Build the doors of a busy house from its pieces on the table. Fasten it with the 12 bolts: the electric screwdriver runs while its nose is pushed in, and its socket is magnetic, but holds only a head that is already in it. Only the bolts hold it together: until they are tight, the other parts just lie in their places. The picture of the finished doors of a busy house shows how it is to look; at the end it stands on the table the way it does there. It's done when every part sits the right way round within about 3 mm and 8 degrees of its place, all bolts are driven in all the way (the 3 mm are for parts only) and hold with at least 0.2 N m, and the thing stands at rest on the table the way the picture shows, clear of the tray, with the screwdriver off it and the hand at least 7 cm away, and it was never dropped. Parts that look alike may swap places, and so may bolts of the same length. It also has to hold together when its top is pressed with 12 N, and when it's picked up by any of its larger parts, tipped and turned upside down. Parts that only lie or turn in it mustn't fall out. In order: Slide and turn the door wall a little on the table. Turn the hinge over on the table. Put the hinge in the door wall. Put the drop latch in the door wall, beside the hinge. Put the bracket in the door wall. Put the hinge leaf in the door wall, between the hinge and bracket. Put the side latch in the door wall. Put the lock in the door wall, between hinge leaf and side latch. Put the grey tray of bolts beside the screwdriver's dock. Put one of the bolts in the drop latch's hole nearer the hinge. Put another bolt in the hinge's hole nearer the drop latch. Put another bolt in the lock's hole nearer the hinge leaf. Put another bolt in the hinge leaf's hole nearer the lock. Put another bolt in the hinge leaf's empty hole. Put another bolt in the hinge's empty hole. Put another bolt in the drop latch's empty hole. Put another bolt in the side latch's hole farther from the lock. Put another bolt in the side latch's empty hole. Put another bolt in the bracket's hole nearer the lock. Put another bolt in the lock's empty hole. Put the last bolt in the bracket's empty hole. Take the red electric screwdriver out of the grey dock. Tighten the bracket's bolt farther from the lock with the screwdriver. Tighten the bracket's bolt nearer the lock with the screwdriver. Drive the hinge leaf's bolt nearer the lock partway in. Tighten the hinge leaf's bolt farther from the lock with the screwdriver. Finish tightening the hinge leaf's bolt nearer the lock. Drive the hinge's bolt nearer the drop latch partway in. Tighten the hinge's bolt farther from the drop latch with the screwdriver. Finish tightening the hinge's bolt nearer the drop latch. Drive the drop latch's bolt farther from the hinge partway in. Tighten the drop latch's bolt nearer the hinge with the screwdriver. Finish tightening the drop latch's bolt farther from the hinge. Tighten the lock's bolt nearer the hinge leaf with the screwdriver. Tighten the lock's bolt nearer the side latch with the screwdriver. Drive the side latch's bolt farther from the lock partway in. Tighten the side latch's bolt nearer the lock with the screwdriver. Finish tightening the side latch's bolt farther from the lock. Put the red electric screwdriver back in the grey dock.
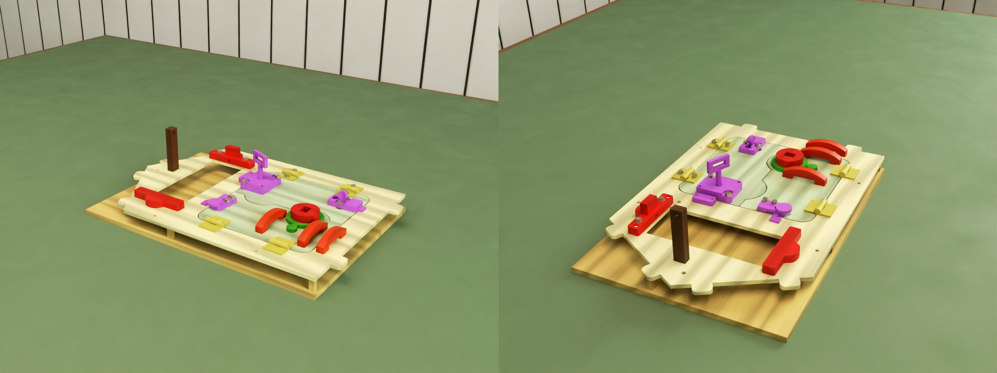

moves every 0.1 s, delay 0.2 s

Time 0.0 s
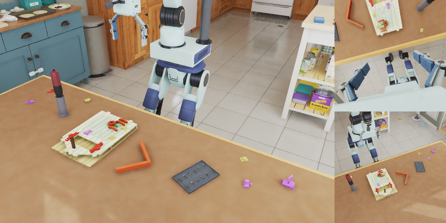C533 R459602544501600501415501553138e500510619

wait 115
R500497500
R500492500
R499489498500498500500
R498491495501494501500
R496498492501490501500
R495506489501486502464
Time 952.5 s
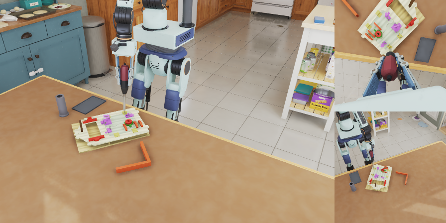C533 R451645543495599491401496513034e467506601

hold
R500502500
R501502500
hold
R500503500
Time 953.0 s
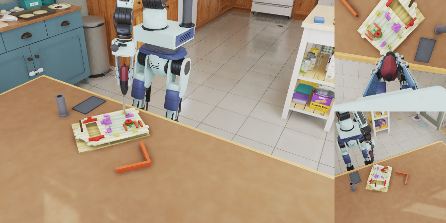C533 R451646543495599491401496513034e467506600

R498502498502500498500
R496502496504500497500
R495503494505500497500
R495503494505500496500
R495502494505500496500
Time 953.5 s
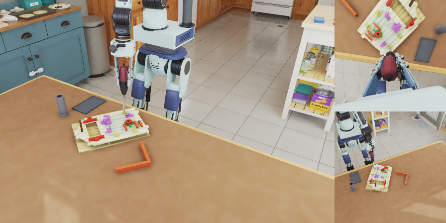C533 R450646541497600494401498513034e464508598

R495503495504500496500
R497503497503500498500
R499503499501500499500
R500503500
hold
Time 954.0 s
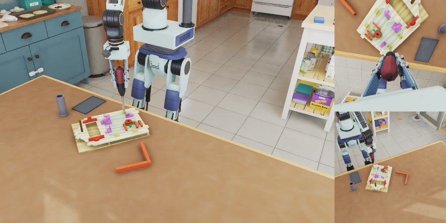C533 R448646538503600501401503513034e460512596

hold
hold
hold
hold
hold
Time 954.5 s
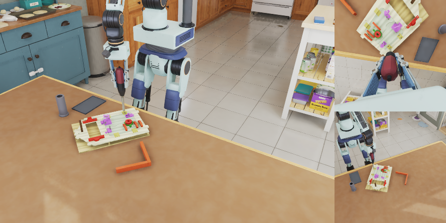C533 R448646538503600501401503513034e459512595

hold
hold
hold
hold
hold
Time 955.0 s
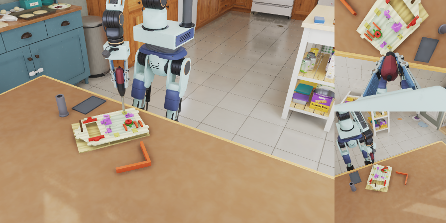C533 R448646538503600501401503513034e459512595

R500503500
hold
R500503500
R500504500
hold
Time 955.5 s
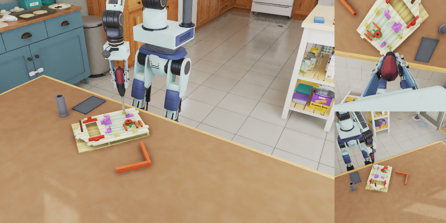C533 R448646538503600501401503513034e459512595

hold
hold
hold
hold
R500504500
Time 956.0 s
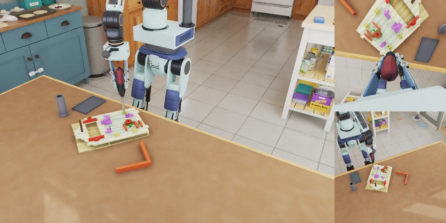C533 R448647538503600501401503513034e459512595

hold
hold
hold
hold
hold
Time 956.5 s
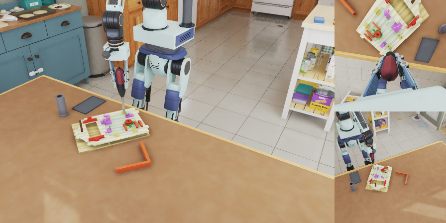C533 R448647538503600502401503513034e459512595

hold
R500504500
hold
hold
hold
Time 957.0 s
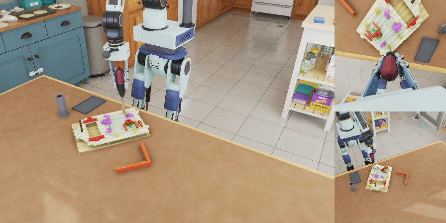C533 R448647538503600501401503513034e459512595

hold
hold
hold
R500504500
hold
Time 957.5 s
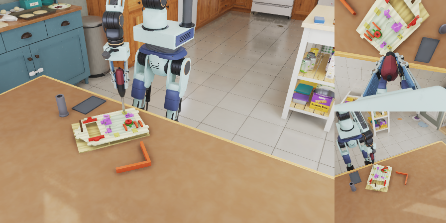C533 R448647538503600501401503513034e459512595

R500503500
hold
hold
hold
R500504500
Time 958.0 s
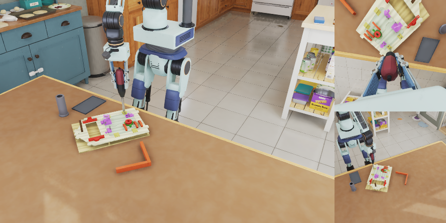C533 R448647538503600501401503513034e459512595

hold
hold
hold
hold
hold
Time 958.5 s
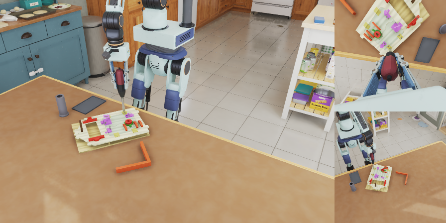C533 R448647538503600501401503513034e459513595

hold
hold
hold
hold
R500494500500499500500
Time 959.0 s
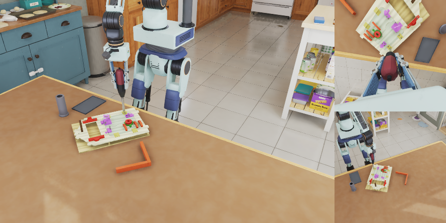C533 R448647538503600501401503513034e459513595

R499473501500497500500
R498462501500495500500
R498473501
R500492500
hold
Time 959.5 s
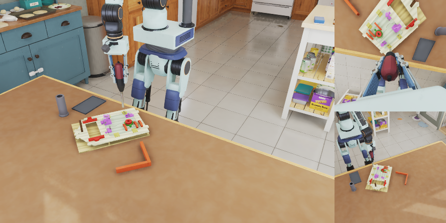C533 R447636538503600501400503508034e461507601

hold
hold
hold
hold
hold
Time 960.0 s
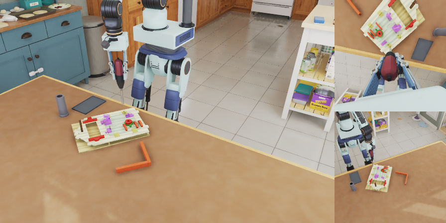C533 R447636538503600502400503508034e461507601

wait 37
R500499500
R501501497500501500500
R503504495500502500500
R505507493500502500500
R505508492500502500500
R504508492500503500500
R503507495
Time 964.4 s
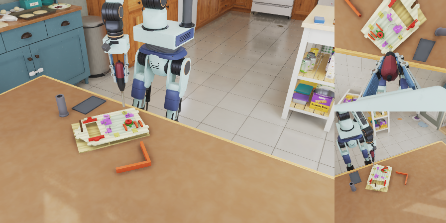C533 R449640536503600502401503511034e461510597

R502507497
R501505499
hold
R500500500
R500499500500501500500
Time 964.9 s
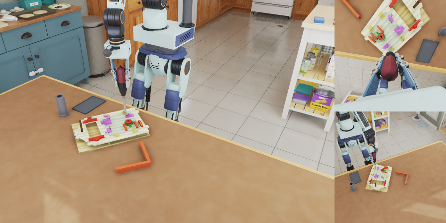C533 R450643534503600502401503512034e461512595

hold
hold
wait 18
R499500500
R499502501
R499503501
